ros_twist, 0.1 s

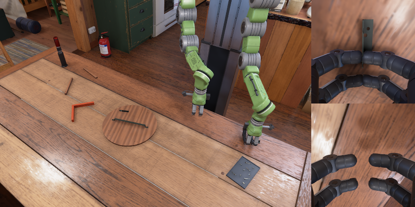R 416 90 842, -2 -2 -100, -90 -43 3, 14, tips 18 -15 130, 18 15 130, -18 15 130, -18 -15 130. L 387 387 761, 0 -1 -100, 90 44 0, 0, tips 18 5 129, 18 -8 129, -18 -6 130, -18 5 130. Base. Camera 1267 400 1710, -61 -42 -68, -56 83 0

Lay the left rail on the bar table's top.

right_twist: {linear: {x: 0.000, y: 0.000, z: 0.000}, angular: {x: 0.00, y: 0.00, z: 0.00}}
right_gripper: {position: 0.014}
right_thumb: {thumb_x: 0.000, thumb_y: 0.000, thumb_z: 0.000}
right_index: {index_x: 0.000, index_y: 0.000, index_z: 0.000}
right_middle: {middle_x: 0.000, middle_y: 0.000, middle_z: 0.000}
right_ring: {ring_x: 0.000, ring_y: 0.000, ring_z: 0.000}
left_twist: {linear: {x: 0.000, y: 0.000, z: 0.089}, angular: {x: 0.00, y: 0.00, z: 0.00}}
left_gripper: {position: 0.000}
left_thumb: {thumb_x: 0.000, thumb_y: 0.000, thumb_z: 0.000}
left_index: {index_x: 0.000, index_y: 0.000, index_z: 0.000}
left_middle: {middle_x: 0.000, middle_y: 0.000, middle_z: 0.000}
left_ring: {ring_x: 0.000, ring_y: 0.000, ring_z: 0.000}
cmd_vel: {linear: {x: 0.000, y: 0.000}, angular: {z: 0.00}}
